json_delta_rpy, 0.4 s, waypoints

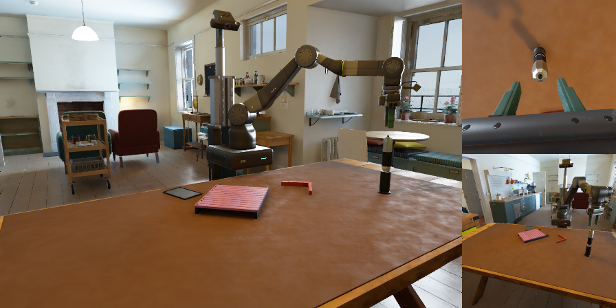R 701 290 286, 1 0 -100, 67 -75 0, 56. Base. Camera 1463 -921 415, -84 51 -19, 52 85 -1

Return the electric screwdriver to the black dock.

{"arm": {"position": {"x": -0.1, "y": 1.0, "z": 5.0}, "rotation": {"roll": 0.0, "pitch": 0.1, "yaw": 0.0}}, "base": {"forward": 0.0, "left": -0.1, "turn_left": 0.0}}
